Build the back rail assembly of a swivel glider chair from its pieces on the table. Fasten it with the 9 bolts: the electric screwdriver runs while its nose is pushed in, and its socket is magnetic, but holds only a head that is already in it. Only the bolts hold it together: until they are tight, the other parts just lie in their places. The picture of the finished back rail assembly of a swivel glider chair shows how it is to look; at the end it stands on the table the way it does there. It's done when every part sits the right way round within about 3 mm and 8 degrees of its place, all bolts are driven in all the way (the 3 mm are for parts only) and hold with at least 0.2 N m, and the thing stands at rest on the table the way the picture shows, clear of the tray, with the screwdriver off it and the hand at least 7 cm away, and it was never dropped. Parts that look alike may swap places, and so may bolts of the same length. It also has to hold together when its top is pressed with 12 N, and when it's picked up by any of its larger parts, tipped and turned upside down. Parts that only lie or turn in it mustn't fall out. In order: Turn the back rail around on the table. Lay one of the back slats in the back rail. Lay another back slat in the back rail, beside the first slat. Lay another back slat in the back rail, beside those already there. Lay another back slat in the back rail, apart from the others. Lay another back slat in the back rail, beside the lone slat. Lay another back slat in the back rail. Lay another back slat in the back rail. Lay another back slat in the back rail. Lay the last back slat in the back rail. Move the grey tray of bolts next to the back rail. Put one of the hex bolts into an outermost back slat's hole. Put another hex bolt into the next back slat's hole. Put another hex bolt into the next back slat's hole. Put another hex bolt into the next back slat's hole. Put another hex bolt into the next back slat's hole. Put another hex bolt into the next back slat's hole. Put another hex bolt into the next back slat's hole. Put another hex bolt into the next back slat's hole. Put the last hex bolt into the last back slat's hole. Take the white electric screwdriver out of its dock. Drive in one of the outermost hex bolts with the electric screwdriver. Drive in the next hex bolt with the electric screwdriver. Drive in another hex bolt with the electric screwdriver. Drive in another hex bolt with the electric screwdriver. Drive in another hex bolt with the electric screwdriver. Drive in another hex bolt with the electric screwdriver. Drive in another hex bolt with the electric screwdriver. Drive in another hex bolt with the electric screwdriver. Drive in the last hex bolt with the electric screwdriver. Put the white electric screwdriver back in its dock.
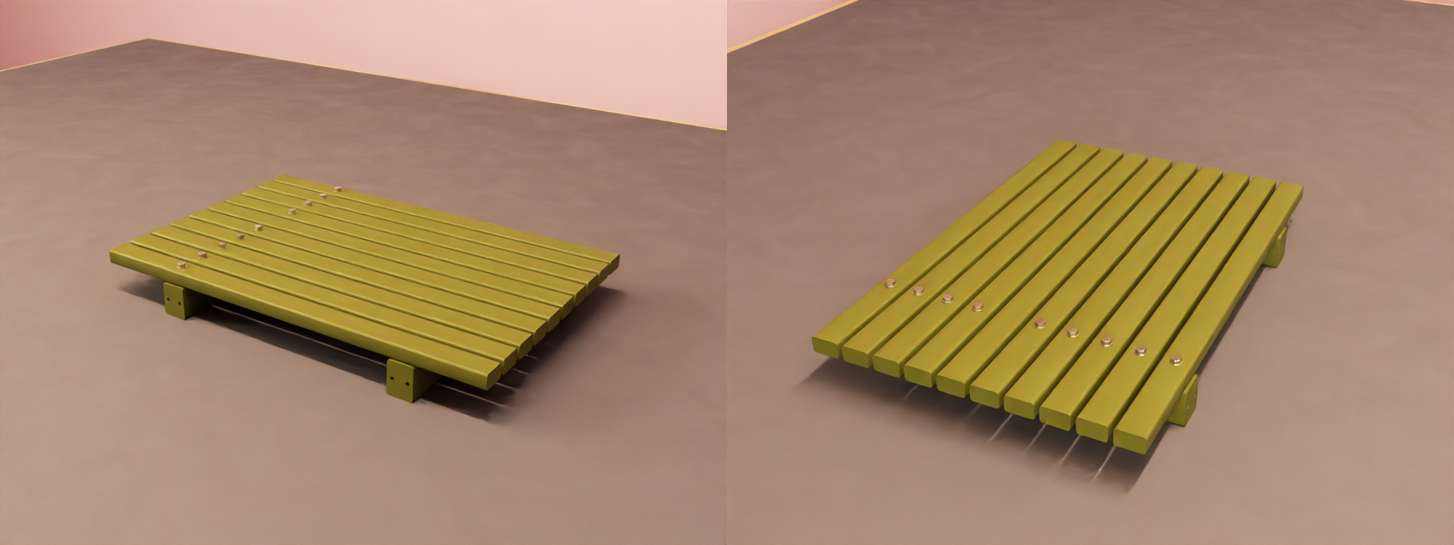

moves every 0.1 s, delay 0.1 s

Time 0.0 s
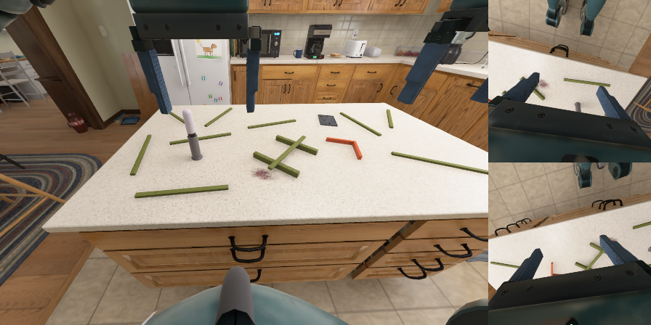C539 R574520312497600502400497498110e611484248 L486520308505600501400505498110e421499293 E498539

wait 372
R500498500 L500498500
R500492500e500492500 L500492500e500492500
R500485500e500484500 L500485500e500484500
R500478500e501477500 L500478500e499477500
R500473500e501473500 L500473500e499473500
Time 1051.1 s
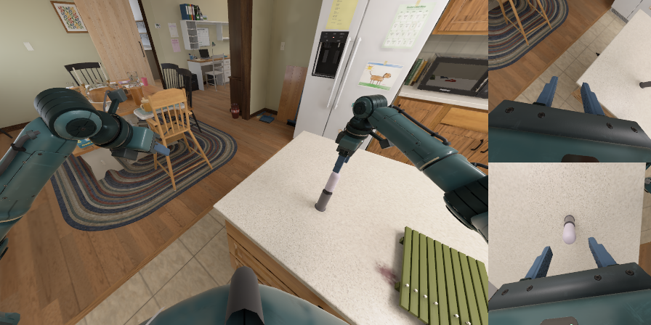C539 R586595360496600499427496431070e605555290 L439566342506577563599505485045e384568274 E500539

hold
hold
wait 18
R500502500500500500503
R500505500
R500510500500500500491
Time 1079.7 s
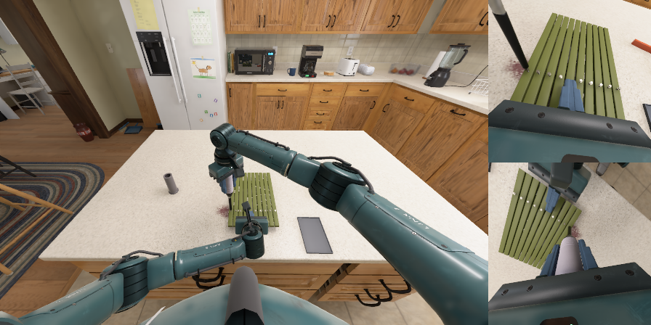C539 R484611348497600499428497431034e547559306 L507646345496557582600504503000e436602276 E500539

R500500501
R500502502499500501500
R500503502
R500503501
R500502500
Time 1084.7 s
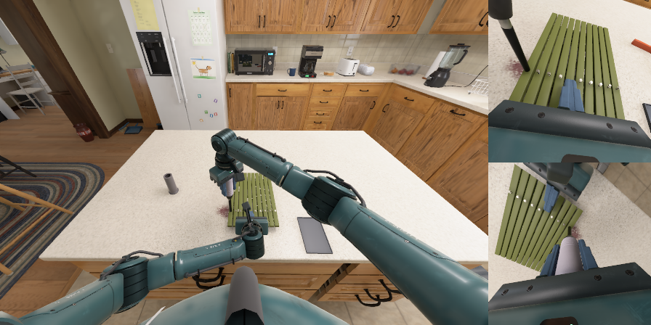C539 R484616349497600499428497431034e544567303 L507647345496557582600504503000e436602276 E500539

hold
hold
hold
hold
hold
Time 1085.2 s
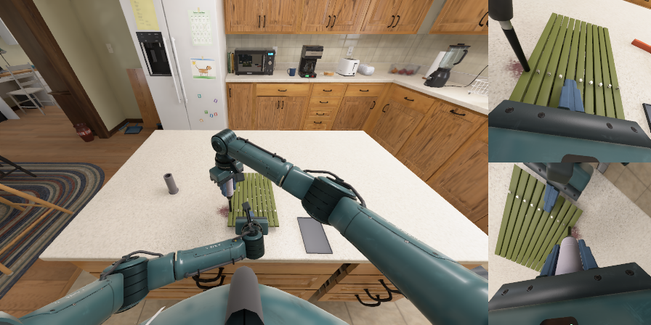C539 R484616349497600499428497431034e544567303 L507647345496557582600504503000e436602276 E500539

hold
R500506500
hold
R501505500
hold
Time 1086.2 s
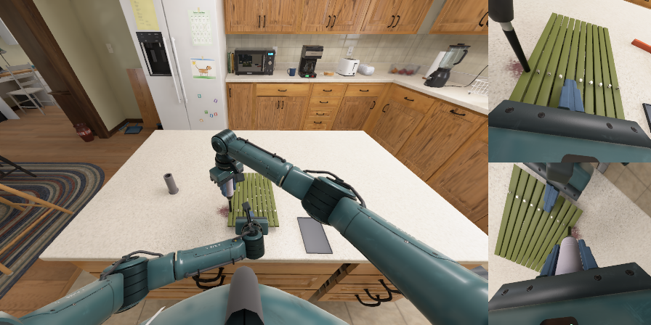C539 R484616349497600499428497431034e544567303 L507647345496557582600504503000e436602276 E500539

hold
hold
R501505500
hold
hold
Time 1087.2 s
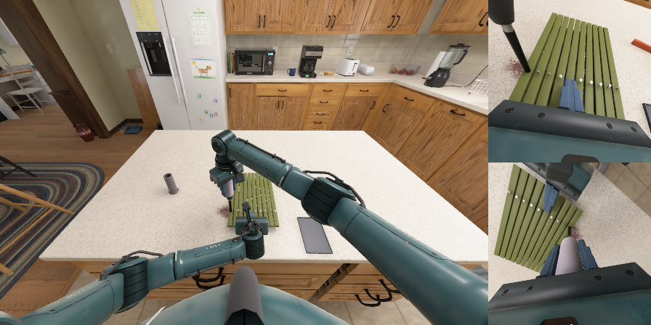C539 R484617349497600499428497431034e544567303 L507647345496557582600504503000e436602276 E500539

hold
hold
hold
hold
Re474535477
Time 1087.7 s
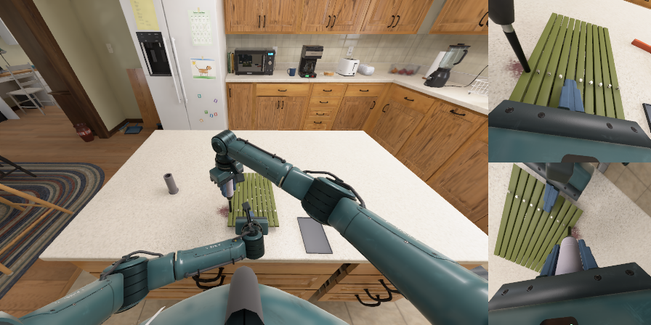C539 R484617349497600499428497431034e544567303 L507647345496557582600504503000e436602276 E500539

R500504500
R501503500499501501500
R502499500e503501500
R501493500
R501490500e504492505
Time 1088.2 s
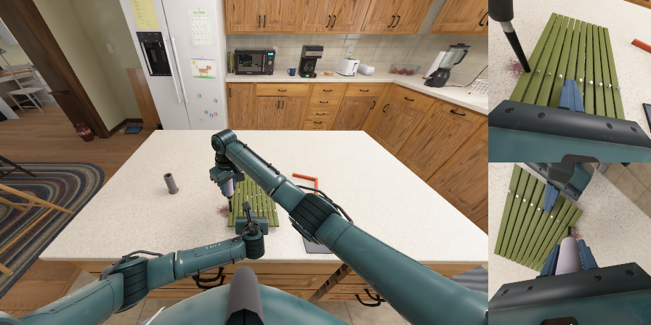C539 R484616349496600499428497431034e538574298 L507646345496557582600504503000e436602276 E500539

R500485500 Le501503496
R503488500e506493505
R508495500
R512499501499500500500e513499503
R512501501
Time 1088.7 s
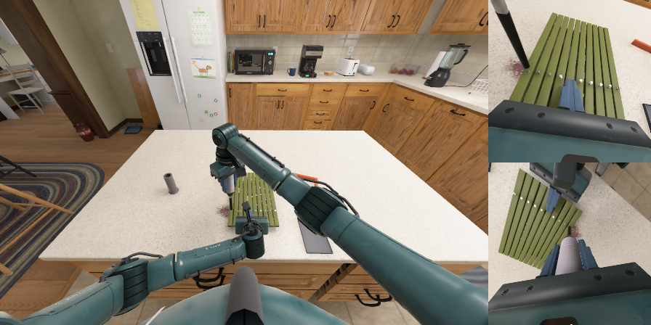C539 R486611348496600499428496431034e541572300 L507646345496557582600504503000e437603275 E500539

R509501502
hold
hold
hold
R500499500
hold
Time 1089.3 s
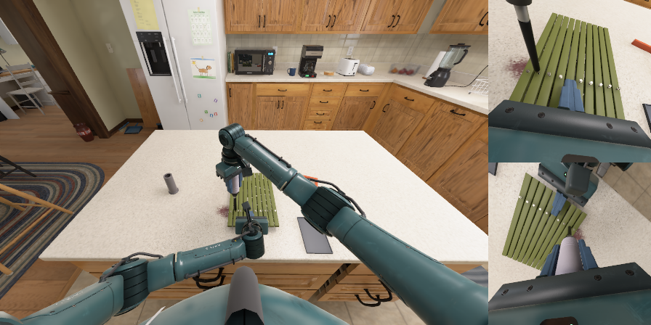C539 R489612349496600498428496431034e544572300 L507646345496557582600504503000e437603275 E500539

hold
hold
hold
hold
hold
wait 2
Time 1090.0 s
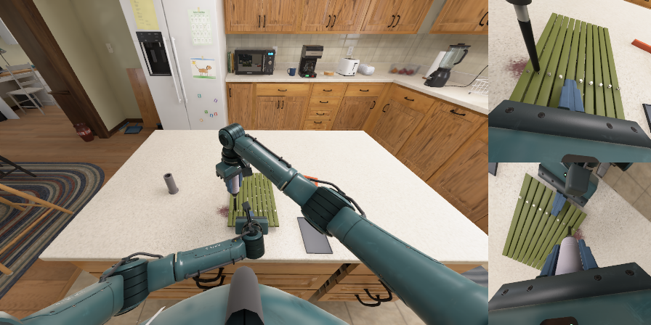C539 R489612349496600498428496431034e544573300 L507646345496557582600504503000e437603275 E500539

hold
hold
hold
hold
hold
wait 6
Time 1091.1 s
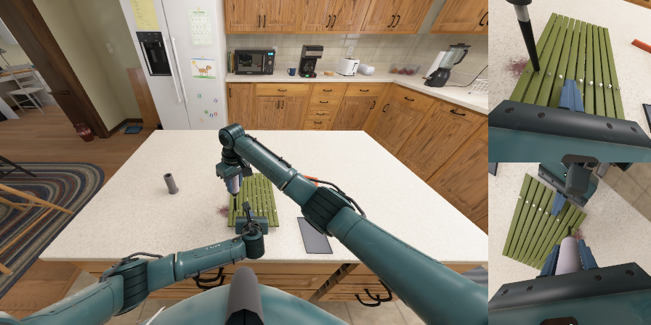C539 R489612349496600498428496431034e544573300 L507646345495557582600504503000e437603275 E500539

hold
hold
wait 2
R500501500
R500502500501500500500
R500503500
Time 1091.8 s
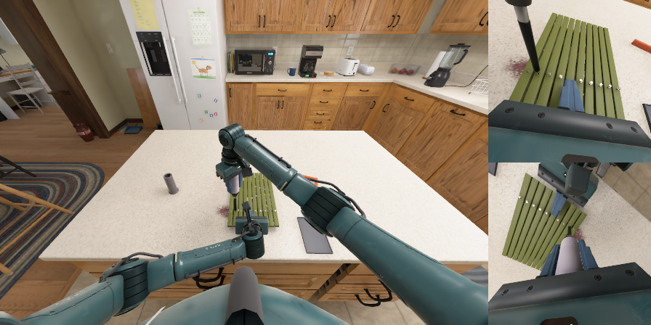C539 R489612348496600498428496431034e544573300 L507646345496557582600504503000e437603275 E500539

R500503501
R500503501
R500502500
R500502500500506500500
R500501501500514500500
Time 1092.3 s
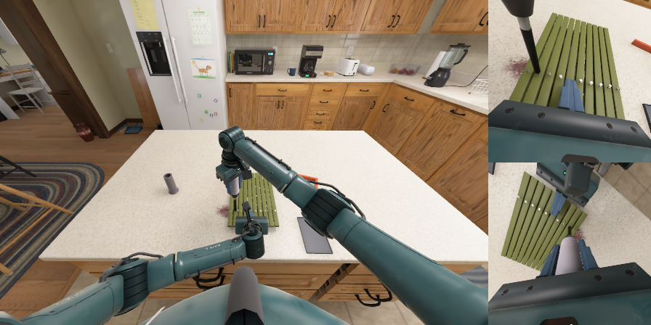C539 R489614348496600499427496431034e545574300 L507646345496557582600504503000e437603275 E500539

R500501500500518500500
R500502500500519500500
R500502500499520500500
R500502500499520500500
R500502500499519500500
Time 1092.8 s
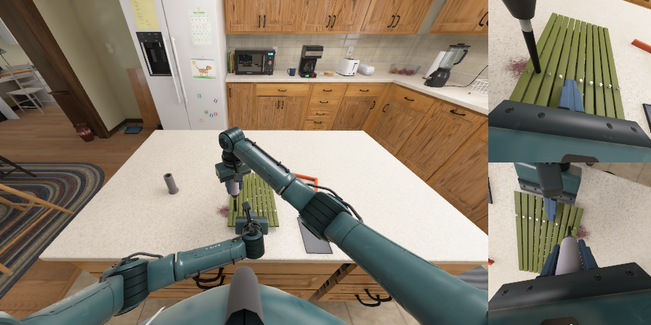C539 R489614349496600500408496460034e543575299 L507646345495557582600504503000e437603275 E500539

R500502500499519500500
R500502500499519500500
R500501500500519500500
R500501500500513500500
hold
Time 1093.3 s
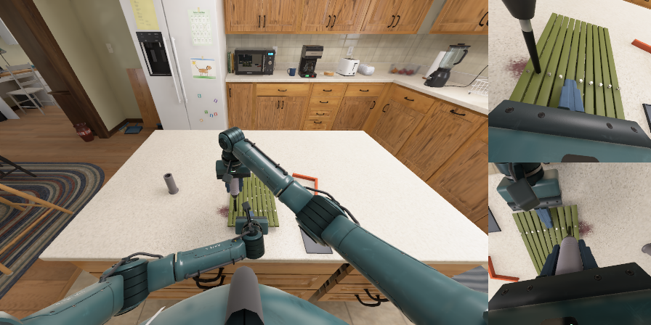C539 R489614350496600502400496494034e541577297 L507646345496557582600504503000e437603275 E500539

hold
hold
Re491506495
R500502500499498500500
R500503500499491500500
R500504500499483500500
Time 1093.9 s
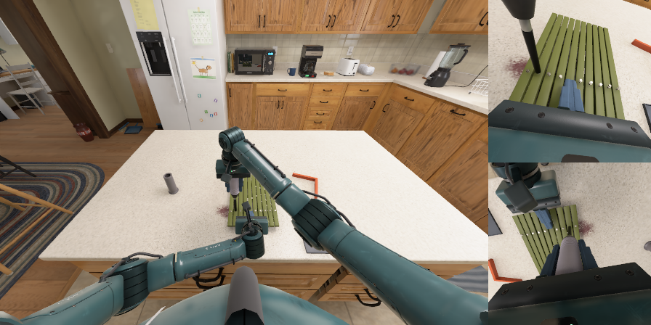C539 R489614350496600502400497494034e539578296 L507646345496557582600504503000e437603275 E500539

R500504500499480500500
R500504500499480500500
R501504500499480500500
R501505500499480500500
R501505500499480500500
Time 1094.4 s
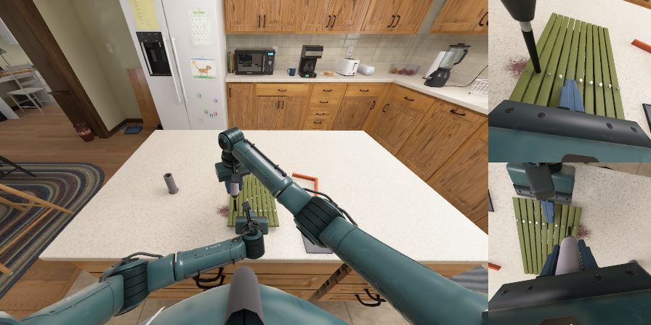C539 R489614350496600500408497462034e541577297 L507646345496557582600504503000e437603275 E500539

R501504500499481500500
R501504500499481500500
R501505500499483500500
R501505500499490500500
hold
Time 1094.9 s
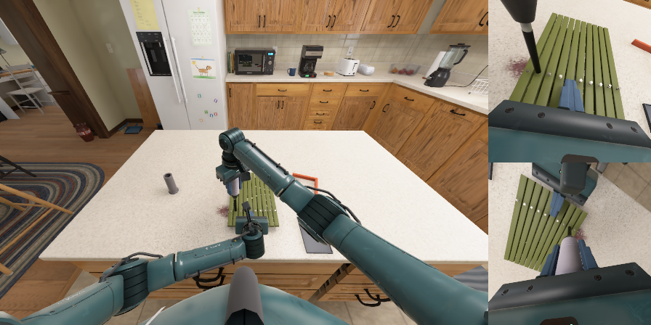C539 R489615349496600499426497433034e542576298 L507646345496557582600504503000e437603275 E500539

hold
R500505500
hold
hold
R501505500499499500500
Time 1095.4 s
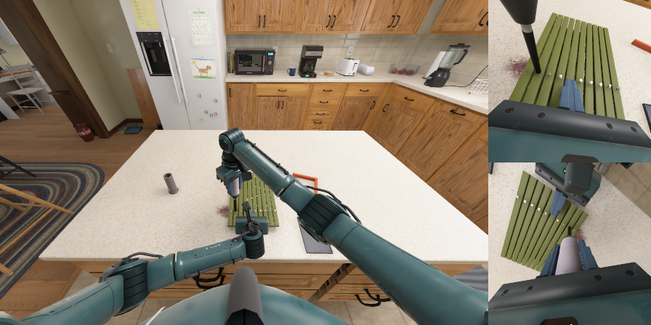C539 R489615349496600499428497431034e542576298 L507646345496557582600504503000e437603275 E500539

hold
hold
hold
R500506500
hold
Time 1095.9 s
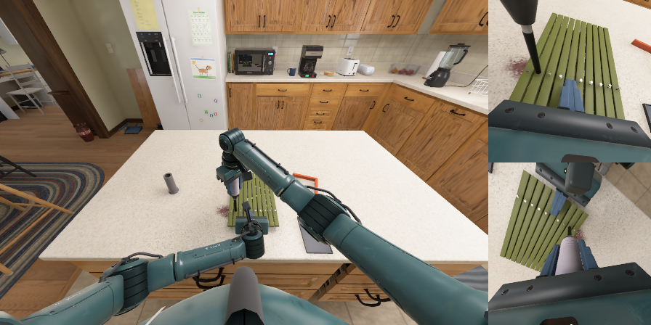C539 R489615349496600499428497430034e542576298 L507646345496557582600504503000e437603275 E500539

hold
hold
hold
hold
R501505500
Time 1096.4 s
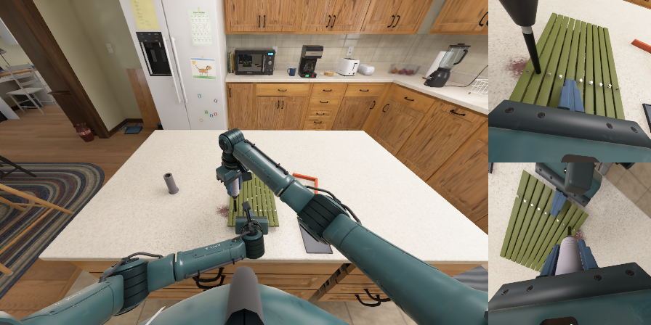C539 R489615349497600499428497430034e542576298 L507646345496557582600504503000e437603275 E500539

hold
hold
hold
hold
R501505500
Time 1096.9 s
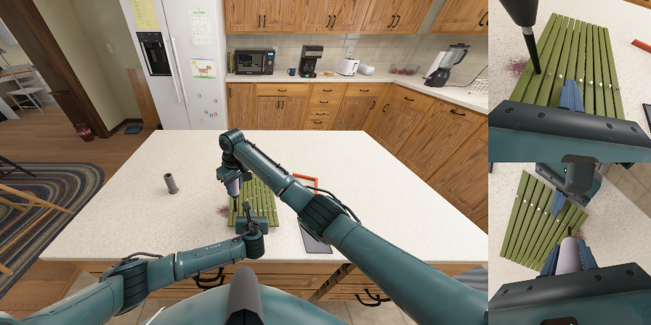C539 R489616349496600499428497430034e542576298 L507646345496557582600504503000e437603275 E500539

hold
R501506500
hold
R500505500
hold
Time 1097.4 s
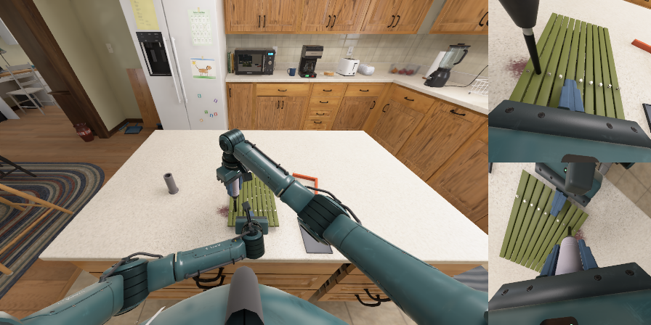C539 R489616349496600499428497430034e542576298 L507646345496557582600504503000e437603275 E500539

hold
R501505500
hold
hold
hold
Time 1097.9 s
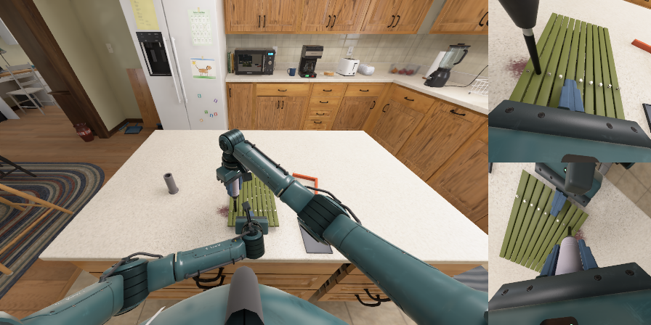C539 R489616349496600499428497430034e542576298 L507646345496557582600504503000e437603275 E500539

hold
R501506500
hold
hold
hold
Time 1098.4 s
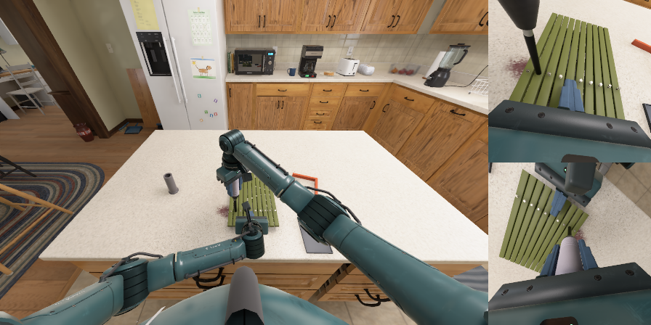C539 R489616349496600499428497430034e542576298 L507646345496557582600504503000e437603275 E500539

hold
hold
hold
hold
R500505500
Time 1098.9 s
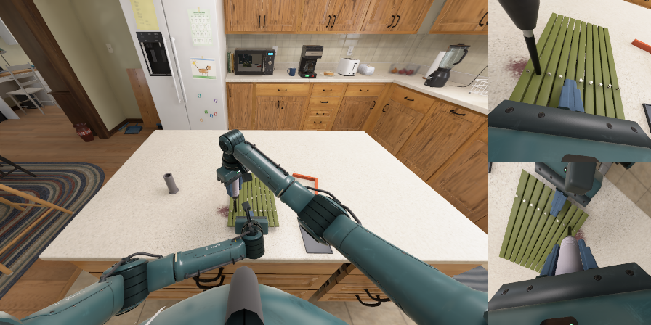C539 R489616349496600499428497430034e542576298 L507646345496557582600504503000e437603275 E500539

hold
hold
R501505500
hold
hold
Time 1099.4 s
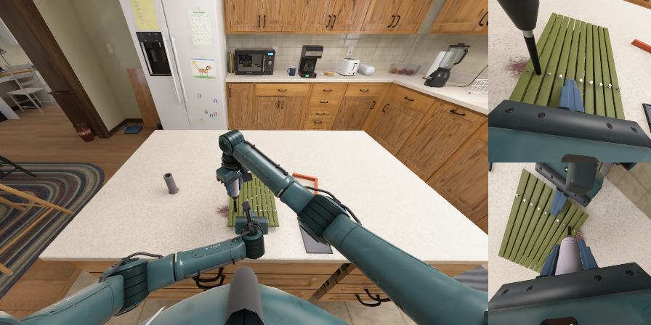C539 R489616349497600499429497430034e542576298 L507646345495557582600504503000e437603275 E500539

hold
hold
hold
hold
R501506500
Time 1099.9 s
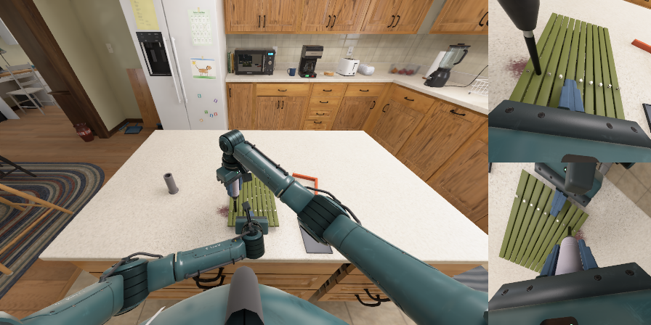C539 R489616349496600499428497430034e542577298 L507646345496557582600504503000e437603275 E500539

hold
hold
hold
hold
hold
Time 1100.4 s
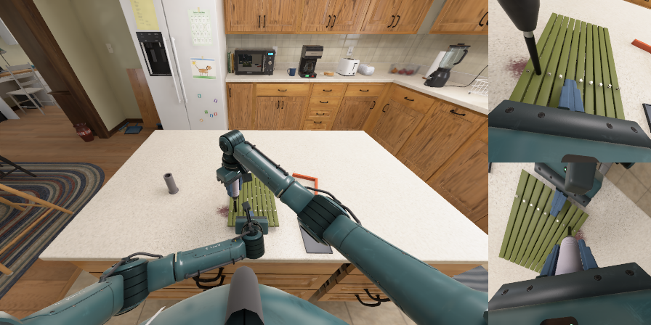C539 R489617349496600499428497430034e542577298 L507646345496557582600504503000e437603275 E500539

hold
hold
hold
hold
hold
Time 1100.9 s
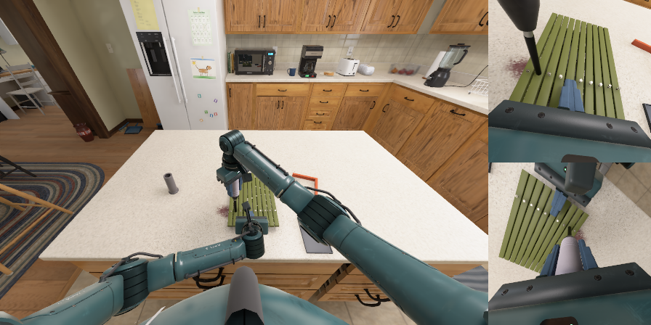C539 R489617349496600499428497430034e542577298 L507646345496557582600504503000e437603275 E500539

hold
hold
hold
hold
hold
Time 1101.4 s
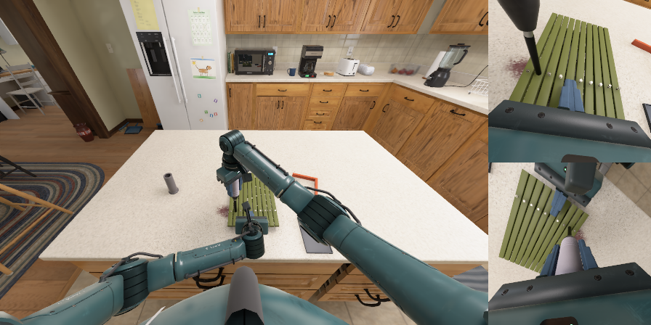C539 R489617349496600499428497430034e542577298 L507646345496557582600504503000e437603275 E500539

hold
hold
hold
hold
hold
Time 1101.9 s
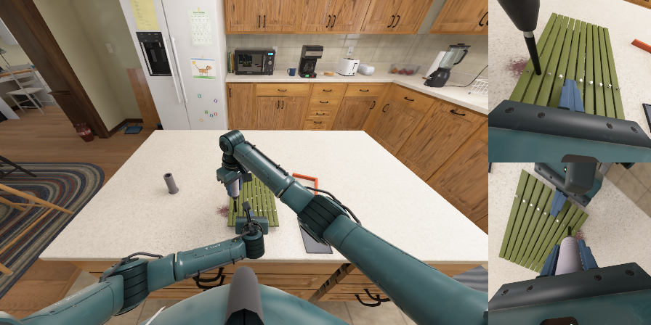C539 R489617349496600499428497430034e542577298 L507646345496557582600504503000e437603275 E500539

hold
hold
hold
hold
hold
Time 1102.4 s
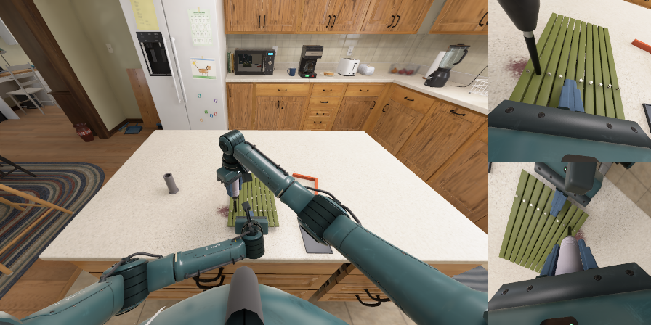C539 R489617349496600499428497430034e542577298 L507646345496557582600504503000e437603275 E500539

hold
hold
hold
hold
hold
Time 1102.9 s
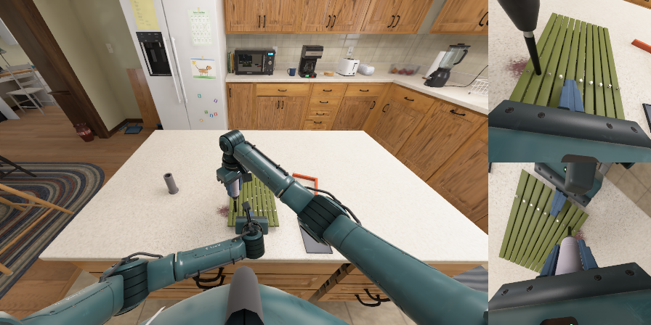C539 R489617349496600499428497430034e542577298 L507646345496557582600504503000e437603275 E500539

hold
hold
hold
hold
R500503500
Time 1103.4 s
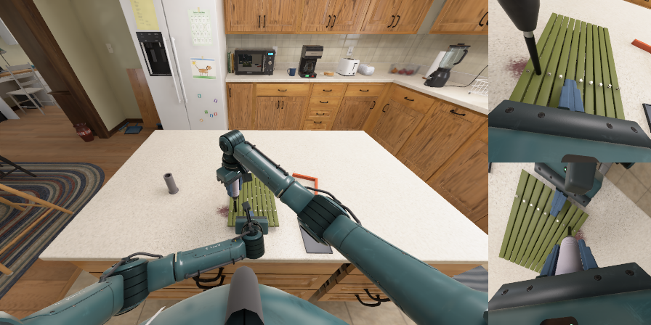C539 R489617349496600499428497430034e542577298 L507646345496557582600504503000e437603275 E500539

R500501500
R500496500
R500492500
R501489500
R501485499
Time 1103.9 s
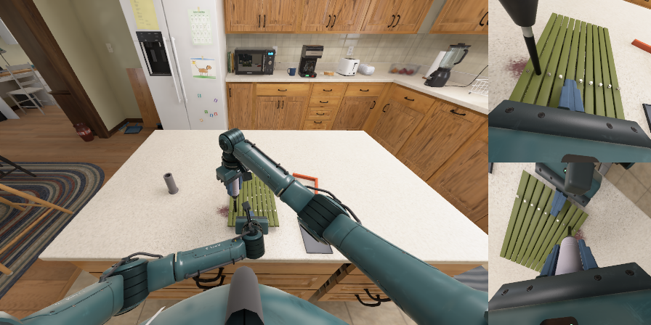C539 R489615349496600499428497431034e542576298 L507646345496557582600504503000e437603275 E500539

R505490500 L498505499
R511497501e511499503
R513500501500501500500 L499506499
R510501501
R506501500
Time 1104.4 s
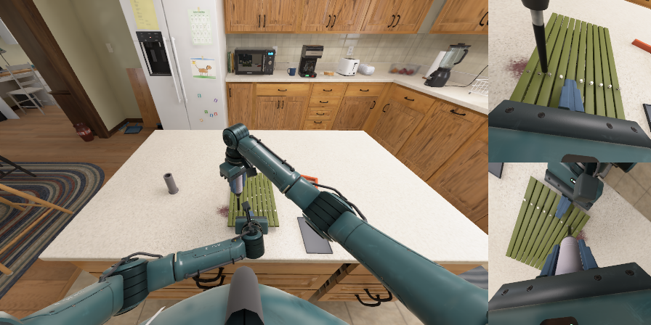C539 R493611349497600498428496431034e546575299 L507646345495557582600504503000e436603275 E500539

hold
hold
hold
hold
hold
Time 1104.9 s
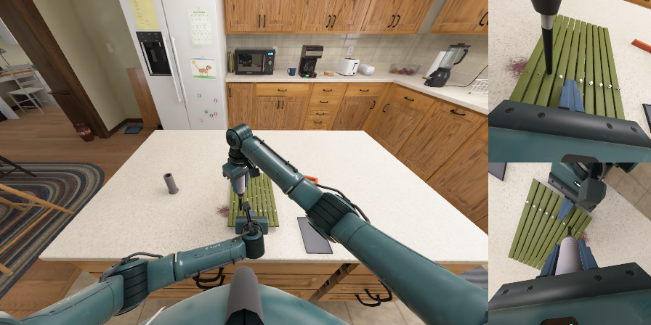C539 R495612348496600498428496431034e547576299 L507646345495557582600504503000e437603275 E500539

hold
hold
hold
hold
hold
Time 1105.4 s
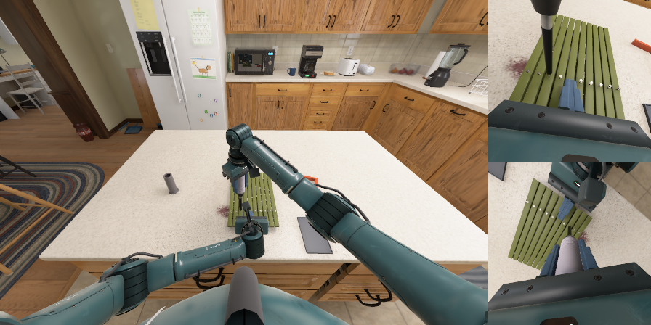C539 R495612348496600498428496431034e547576299 L507646345495557582600504503000e437603275 E500539

hold
hold
hold
hold
hold
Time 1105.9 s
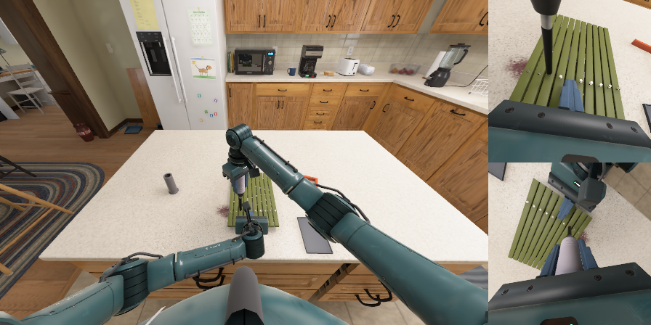C539 R495612348496600498428496431034e547576299 L507646345495557582600504503000e437603275 E500539

hold
hold
hold
hold
hold
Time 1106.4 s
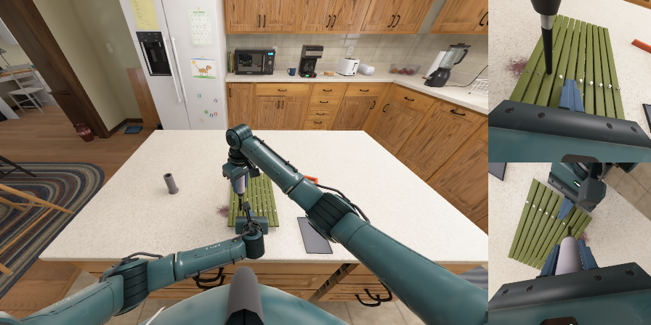C539 R495612348496600498428496431034e547576299 L507646345495557582600504503000e437603275 E500539

hold
hold
hold
hold
hold
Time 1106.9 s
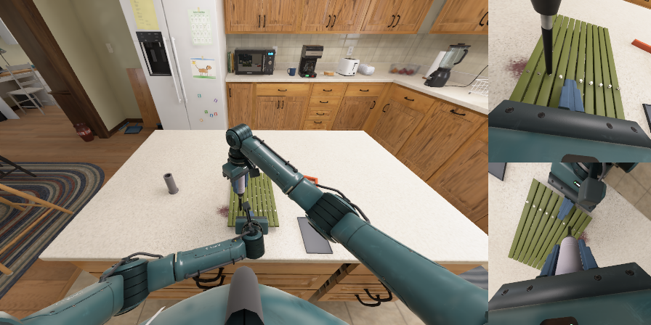C539 R495612348496600498428496431034e547576299 L507646345495557582600504503000e437603275 E500539

hold
hold
hold
hold
R500500501
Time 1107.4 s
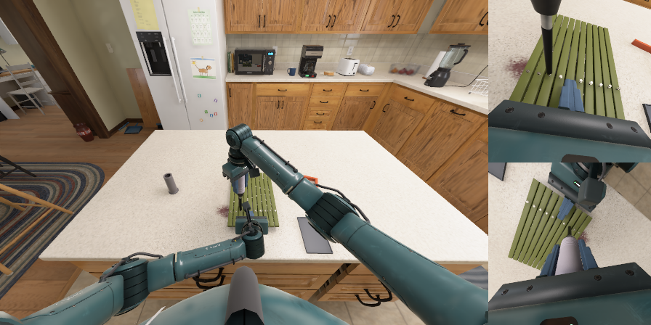C539 R495612348496600498428496431034e547576299 L507646345495557582600504503000e437603275 E500539

R499501501
R499503501500499500500
R499503501
R500503501
R500502501
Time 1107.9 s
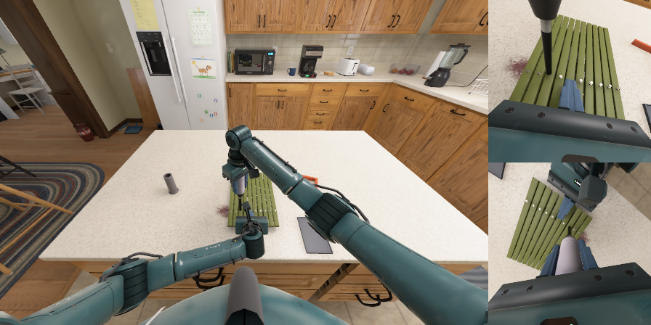C539 R494613349497600498428496431034e547576299 L507646345495557582600504503000e437603275 E500539

R500502500500504500500
R500501500500512500500
R500501500500518500500
R500501500500520500500
R499502500500519500500
